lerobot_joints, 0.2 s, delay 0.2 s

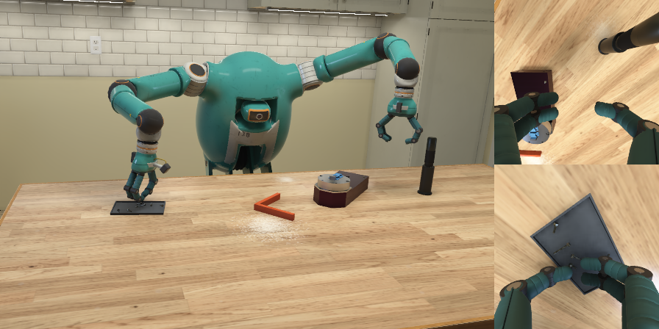R joints 78 77 -54 78 80 -89 59, 551 -460 25, -4 -13 -99, 77 -63 5, 10, tips 0 -14 129, 12 13 130, -12 13 130. L joints 142 77 -123 82 -60 74 64, 575 353 179, 3 -3 -100, 75 66 1, 47, tips 0 32 129, 12 -31 131, -12 -32 131. Torso joints 389. Base. Camera 1915 -524 527, -92 26 -28, 26 97 4
{"right_j1.pos": 77.8, "right_j2.pos": 76.7, "right_j3.pos": -54.2, "right_j4.pos": 77.6, "right_j5.pos": 80.5, "right_j6.pos": -88.6, "right_j7.pos": 58.8, "right_grip.pos": 8, "right_thumb_x.pos": 0.0, "right_thumb_y.pos": -14.2, "right_thumb_z.pos": 129.1, "right_index_x.pos": 11.5, "right_index_y.pos": 13.1, "right_index_z.pos": 130.2, "right_middle_x.pos": -11.5, "right_middle_y.pos": 12.9, "right_middle_z.pos": 130.2, "left_j1.pos": 141.6, "left_j2.pos": 76.9, "left_j3.pos": -123.5, "left_j4.pos": 82.3, "left_j5.pos": -60.1, "left_j6.pos": 73.7, "left_j7.pos": 63.7, "left_grip.pos": 37, "left_thumb_x.pos": 0.0, "left_thumb_y.pos": 32.4, "left_thumb_z.pos": 129.4, "left_index_x.pos": 11.5, "left_index_y.pos": -31.3, "left_index_z.pos": 130.7, "left_middle_x.pos": -11.5, "left_middle_y.pos": -31.5, "left_middle_z.pos": 130.8, "t1.pos": 388.7, "forward.pos": 0.0, "left.pos": 0.0, "turn_left.pos": 0.0}

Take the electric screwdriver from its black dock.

{"right_j1.pos": 76.5, "right_j2.pos": 76.2, "right_j3.pos": -54.2, "right_j4.pos": 77.5, "right_j5.pos": 79.8, "right_j6.pos": -86.7, "right_j7.pos": 59.2, "right_grip.pos": 8, "right_thumb_x.pos": 0.0, "right_thumb_y.pos": -14.5, "right_thumb_z.pos": 129.3, "right_index_x.pos": 11.5, "right_index_y.pos": 13.0, "right_index_z.pos": 130.1, "right_middle_x.pos": -11.5, "right_middle_y.pos": 13.5, "right_middle_z.pos": 130.2, "left_j1.pos": 140.8, "left_j2.pos": 83.6, "left_j3.pos": -121.9, "left_j4.pos": 73.6, "left_j5.pos": -61.5, "left_j6.pos": 79.4, "left_j7.pos": 50.2, "left_grip.pos": 37, "left_thumb_x.pos": 0.0, "left_thumb_y.pos": 32.6, "left_thumb_z.pos": 129.4, "left_index_x.pos": 11.5, "left_index_y.pos": -31.3, "left_index_z.pos": 130.7, "left_middle_x.pos": -11.5, "left_middle_y.pos": -31.8, "left_middle_z.pos": 130.8, "t1.pos": 388.7, "forward.pos": 0.0, "left.pos": 0.0, "turn_left.pos": 0.0}
